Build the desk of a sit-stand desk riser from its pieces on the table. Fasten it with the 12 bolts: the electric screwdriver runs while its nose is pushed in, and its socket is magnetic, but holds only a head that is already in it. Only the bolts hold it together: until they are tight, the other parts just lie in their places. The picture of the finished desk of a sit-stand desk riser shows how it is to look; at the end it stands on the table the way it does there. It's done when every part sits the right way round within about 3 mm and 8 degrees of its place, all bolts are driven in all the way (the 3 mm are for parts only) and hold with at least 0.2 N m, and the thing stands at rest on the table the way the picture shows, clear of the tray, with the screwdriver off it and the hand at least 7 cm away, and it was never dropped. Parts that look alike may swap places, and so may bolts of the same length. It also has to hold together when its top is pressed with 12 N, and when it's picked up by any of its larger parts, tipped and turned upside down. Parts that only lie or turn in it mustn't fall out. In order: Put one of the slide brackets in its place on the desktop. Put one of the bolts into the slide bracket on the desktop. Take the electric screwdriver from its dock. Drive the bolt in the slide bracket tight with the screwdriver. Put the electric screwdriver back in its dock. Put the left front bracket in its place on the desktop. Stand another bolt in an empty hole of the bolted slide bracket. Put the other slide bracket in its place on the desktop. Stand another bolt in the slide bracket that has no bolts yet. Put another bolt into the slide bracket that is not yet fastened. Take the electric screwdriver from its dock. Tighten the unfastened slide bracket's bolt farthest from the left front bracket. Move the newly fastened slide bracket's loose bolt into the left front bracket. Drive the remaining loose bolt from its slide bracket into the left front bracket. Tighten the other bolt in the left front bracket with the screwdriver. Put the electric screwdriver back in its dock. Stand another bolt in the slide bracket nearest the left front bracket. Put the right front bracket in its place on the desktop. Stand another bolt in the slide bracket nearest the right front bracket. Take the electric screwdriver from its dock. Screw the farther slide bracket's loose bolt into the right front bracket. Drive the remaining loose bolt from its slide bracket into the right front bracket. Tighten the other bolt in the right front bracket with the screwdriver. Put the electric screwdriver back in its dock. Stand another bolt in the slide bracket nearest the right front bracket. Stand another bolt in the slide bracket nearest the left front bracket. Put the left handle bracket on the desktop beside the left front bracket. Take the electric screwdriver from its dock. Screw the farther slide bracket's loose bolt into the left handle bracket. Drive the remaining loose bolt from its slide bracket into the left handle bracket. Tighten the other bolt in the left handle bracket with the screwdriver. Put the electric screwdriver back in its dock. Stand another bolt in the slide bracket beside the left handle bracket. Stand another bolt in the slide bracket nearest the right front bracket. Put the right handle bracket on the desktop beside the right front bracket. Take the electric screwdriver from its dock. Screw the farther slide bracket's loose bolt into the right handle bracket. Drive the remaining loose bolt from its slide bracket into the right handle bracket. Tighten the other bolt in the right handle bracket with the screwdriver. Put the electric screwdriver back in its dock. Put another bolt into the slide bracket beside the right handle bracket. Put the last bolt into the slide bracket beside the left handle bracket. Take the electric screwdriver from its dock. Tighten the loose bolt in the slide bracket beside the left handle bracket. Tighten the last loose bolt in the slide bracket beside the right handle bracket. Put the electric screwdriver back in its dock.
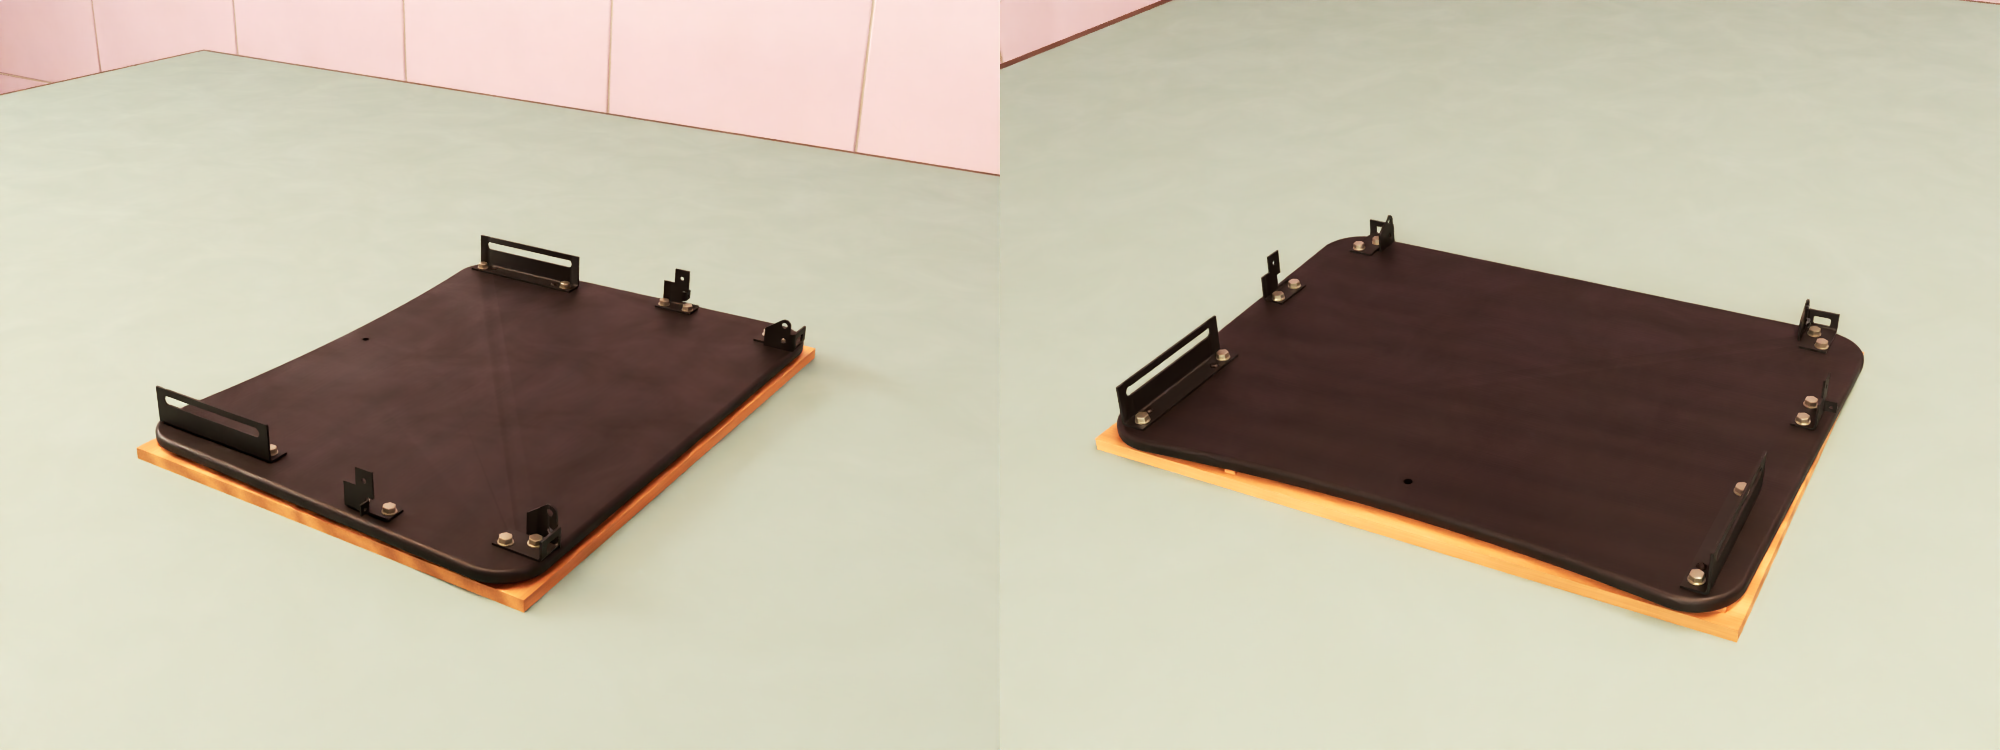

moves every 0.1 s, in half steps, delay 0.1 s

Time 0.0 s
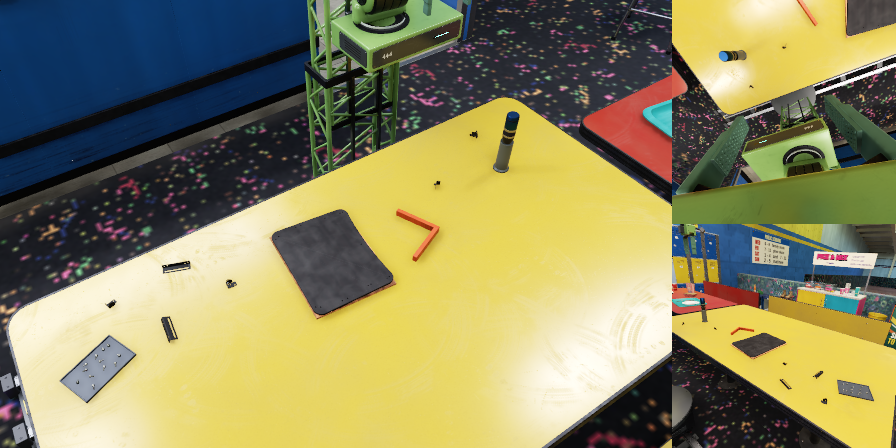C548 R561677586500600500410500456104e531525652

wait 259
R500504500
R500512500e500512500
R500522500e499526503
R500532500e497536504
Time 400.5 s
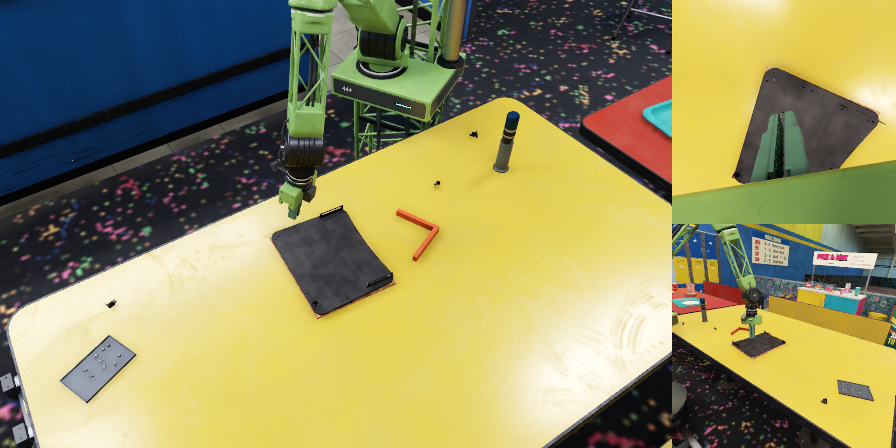C548 R463785511482598502548507587005e490619558

R538522533502538495500
R541522534502538495500
R540522532502538495500
R539522530503538496500
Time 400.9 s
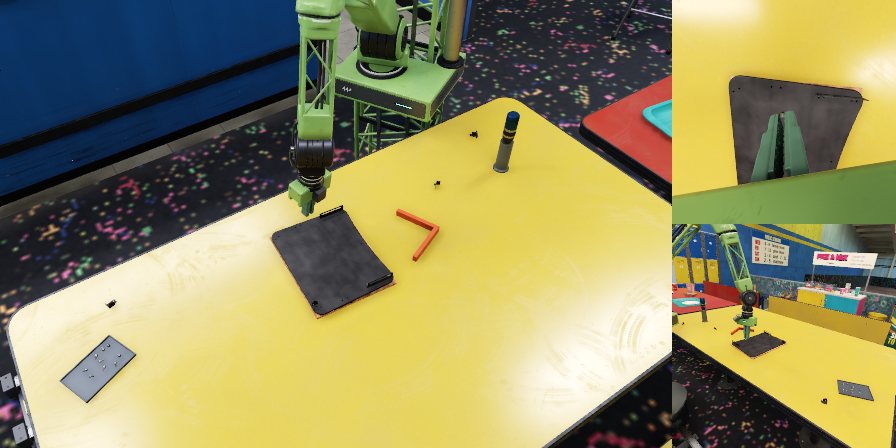C548 R472789518487599507571504570005e492620556

R538524528505536497500
R534522526505532497500
R528522522504526498500
R519524516504516498500
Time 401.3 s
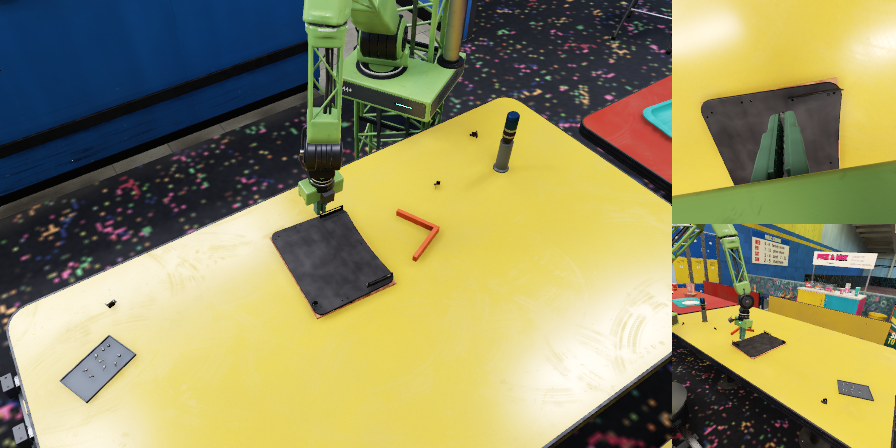C548 R480794523491599513587501550005e495622553

R508524507502508499500
R501514502
hold
R500498500
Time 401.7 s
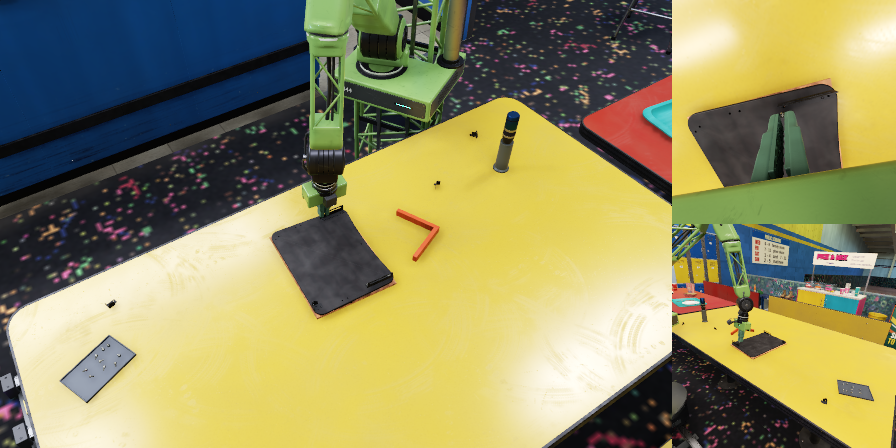C548 R481798525493599514589500545005e495626550

R500500500
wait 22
R500502500
R500506500
R500510500
R500512500
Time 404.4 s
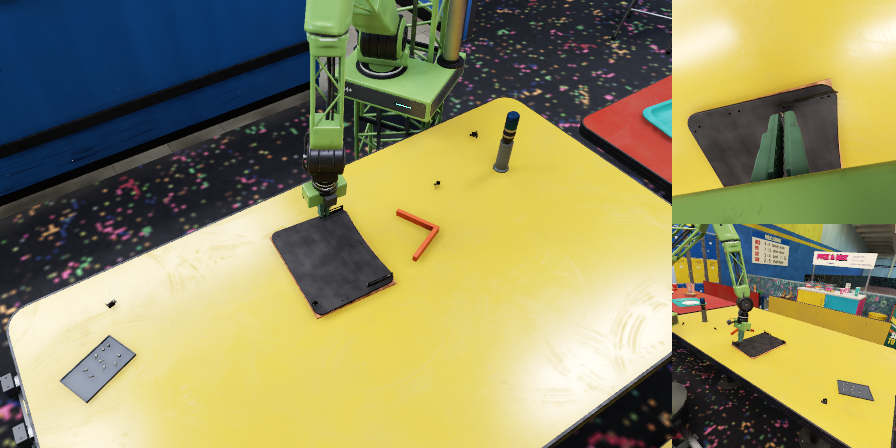C548 R481799525492599514589500545005e495626550

R500512500
R501512502
R501512502
R500510500
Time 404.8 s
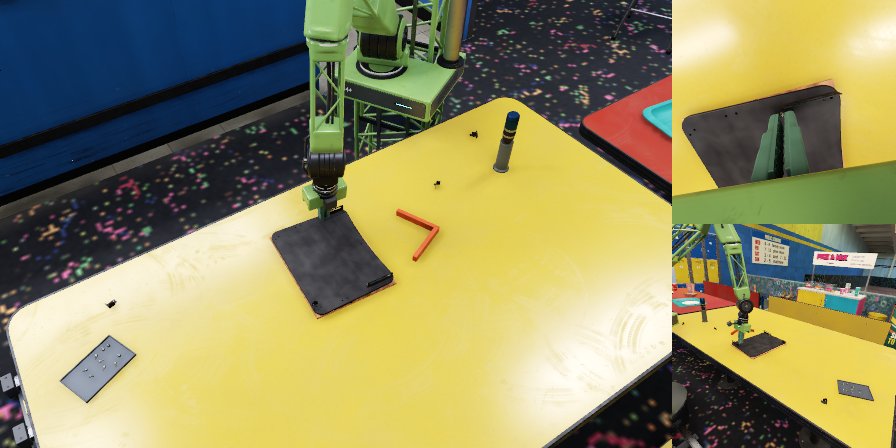C548 R481801525492599514589500545005e494628548

R500510500
R500510500
R500510500
hold
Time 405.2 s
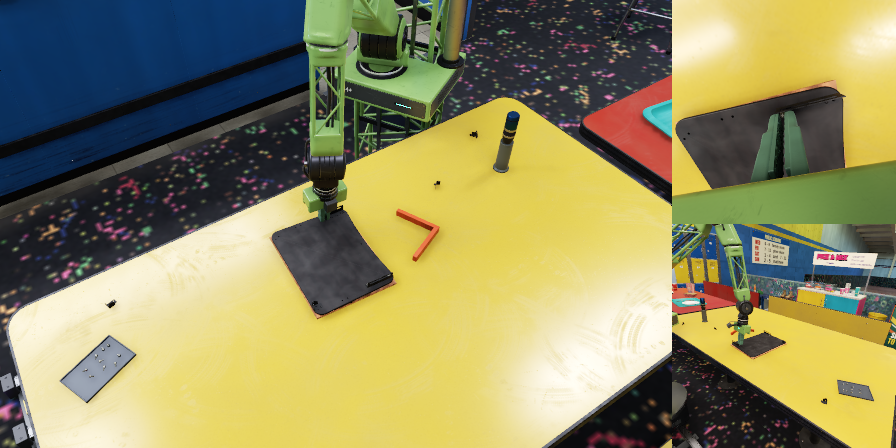C548 R481804525493599514589500545005e494630546

R498502501
R497500499
hold
hold
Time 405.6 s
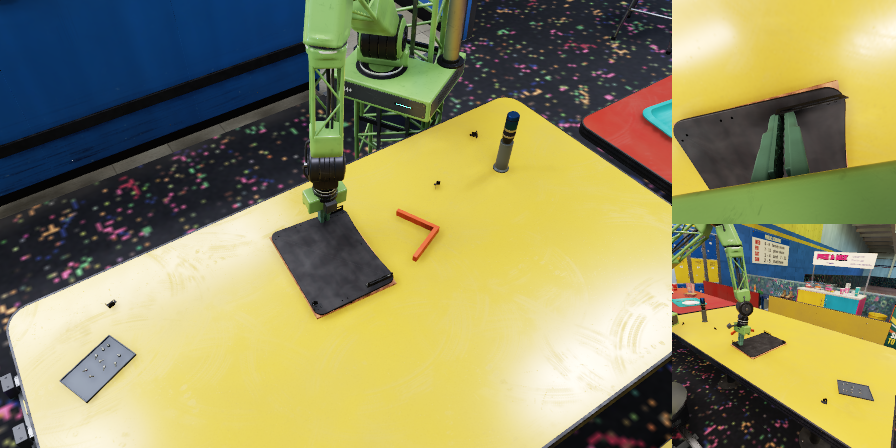C548 R481804525493599514589500545005e494630546

R502502499
hold
R502500499
R503500501
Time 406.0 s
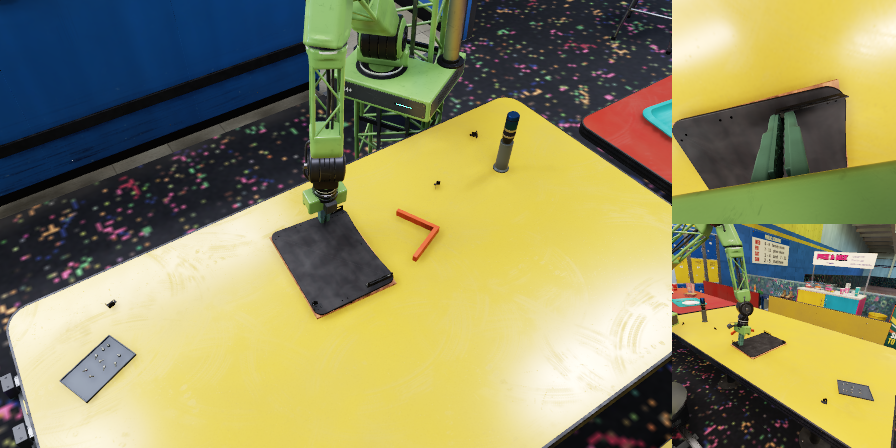C548 R481805525492599514589500545005e494631546

R501500502
hold
R498500501
hold
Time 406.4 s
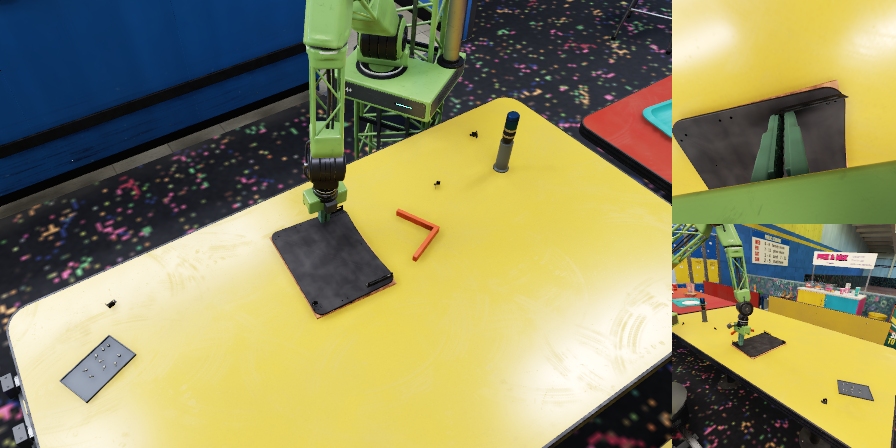C548 R481804525492599514589500545005e494630546

R499502498
R501502497
R502502499
hold
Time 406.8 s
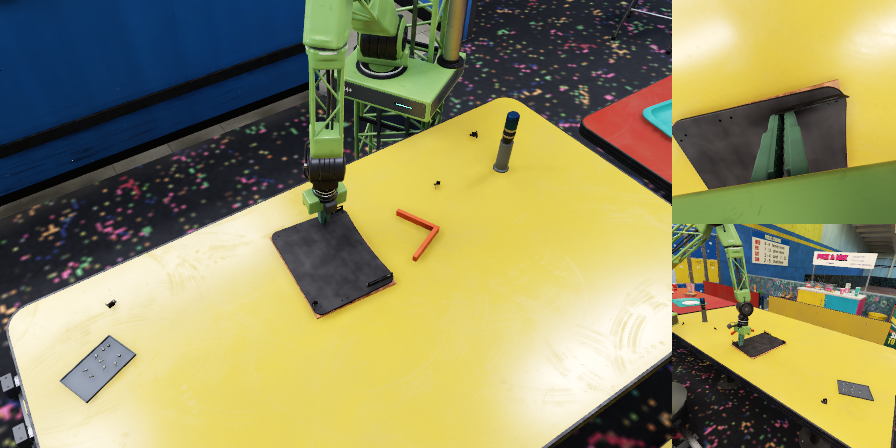C548 R481805525493599514589500545005e494631545

R501502502
hold
R500502500
hold
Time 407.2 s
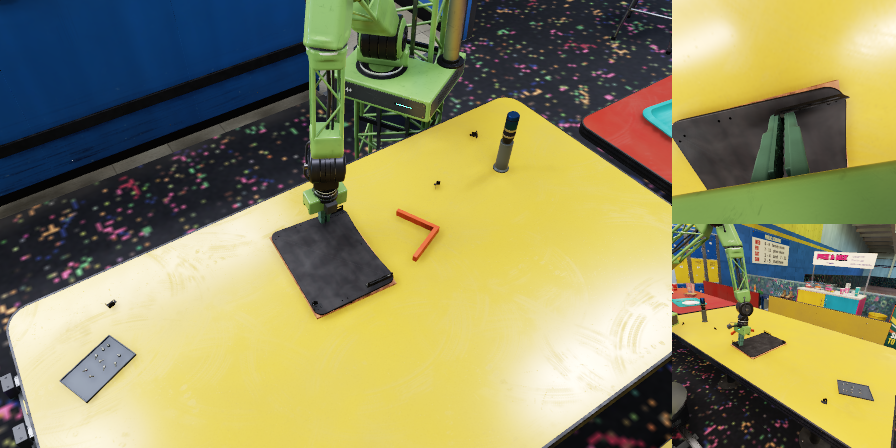C548 R481805525492599514589500545005e494631545

R499502498
hold
R499502498
hold
R502504499
hold
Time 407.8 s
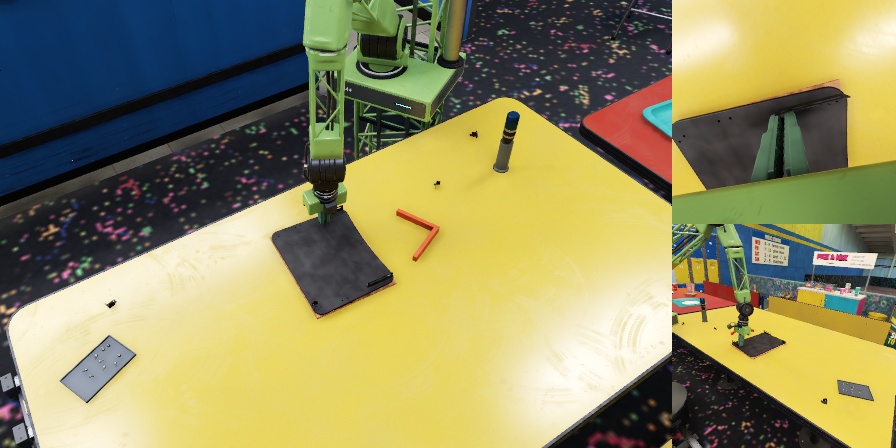C548 R481805525492599514589500545005e494631545

R500500500500500500500
R502502499
hold
hold
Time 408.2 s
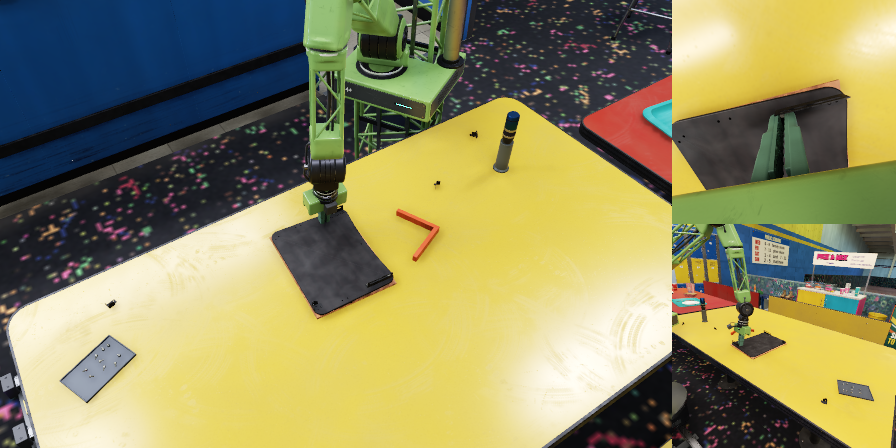C548 R481805525492599514589500545005e494631545

hold
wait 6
R502502499499500498500
R500500500
hold
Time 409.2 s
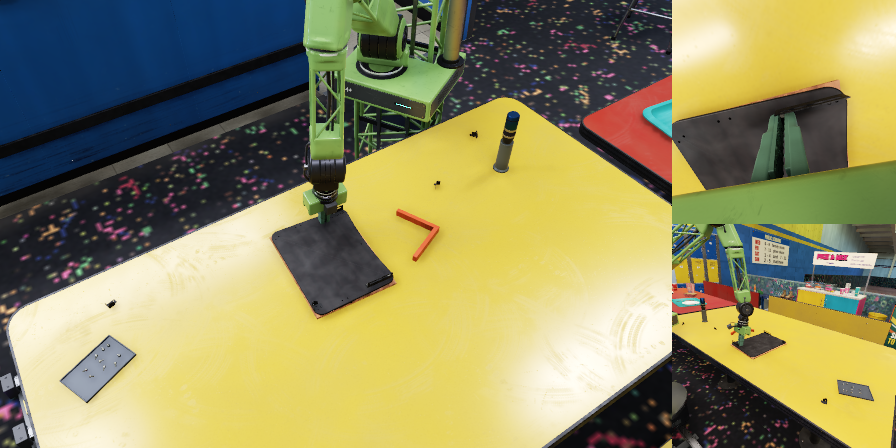C548 R481805525493599514589500545005e494631545

hold
hold
R500500500500500500514
R500500500500500500504
hold
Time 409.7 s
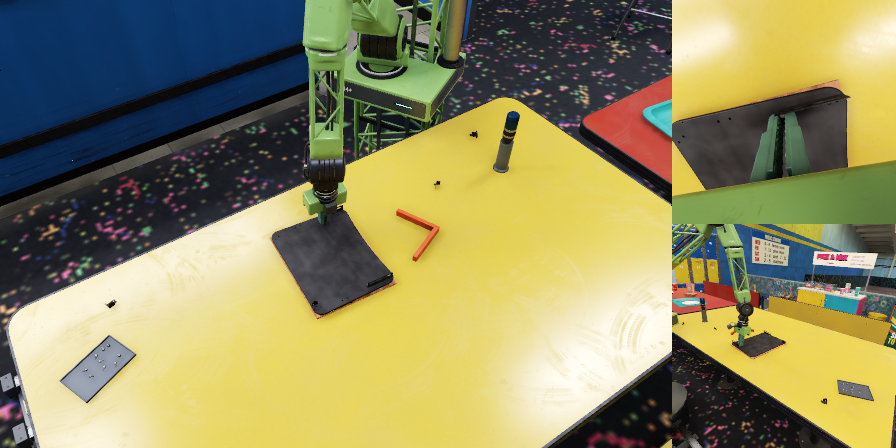C548 R481805525493599514589500545014e493631545

hold
hold
hold
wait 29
R501488502
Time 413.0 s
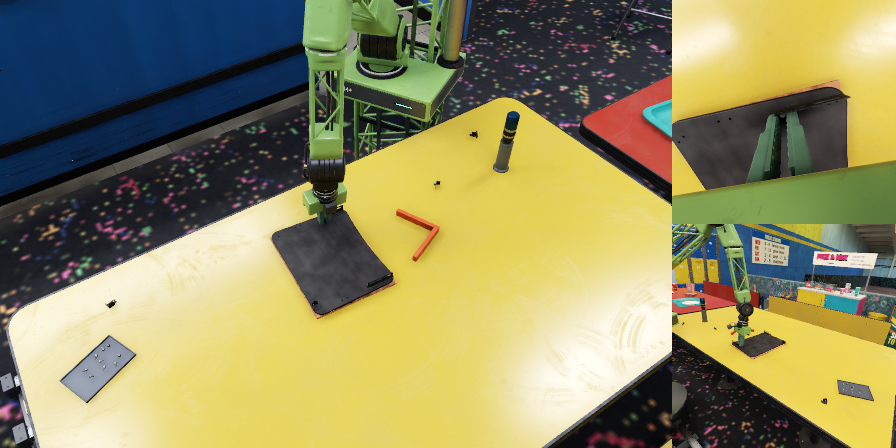C548 R481805525493599514589500545010e493631545

R500472500
R491460495498494501500
R480460485496484502504
R472464478496474500500
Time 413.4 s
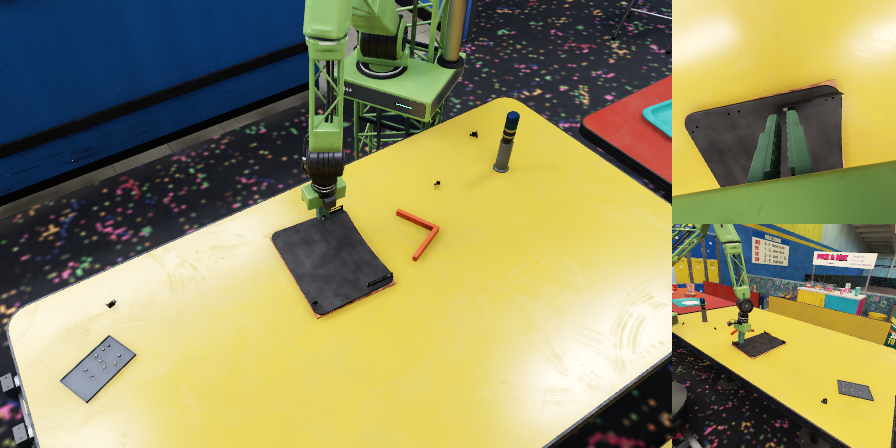C548 R480799524492599513588501548010e494627549

R466468470496466502497
R462472467497464504500
R464476466497464504500
R462478467499462503500
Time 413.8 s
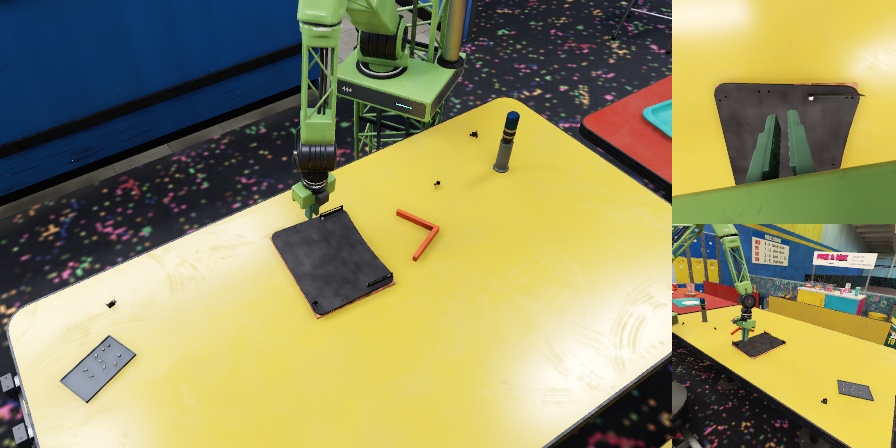C548 R473792518488599508573503568012e492623553

R462480467499462503500
R462482467498462505500
R462482467498464505506
R462482467501464506500
